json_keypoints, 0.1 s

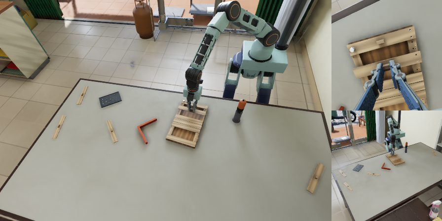R 457 -375 56, 0 0 -100, 13 99 0, 17. Base. Camera 1197 -277 1025, -57 -21 -80, -25 97 -8
{"arm": {"points": [457.2, -374.9, 175.5, 454.5, -393.4, 55.6, 459.3, -356.9, 55.5]}, "base": [0.0, 0.0, 0.000]}

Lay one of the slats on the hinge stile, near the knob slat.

{"arm": {"points": [456.2, -374.8, 170.5, 453.9, -390.5, 50.6, 457.9, -359.8, 50.5]}, "base": [0.0, 0.2, 0.000]}
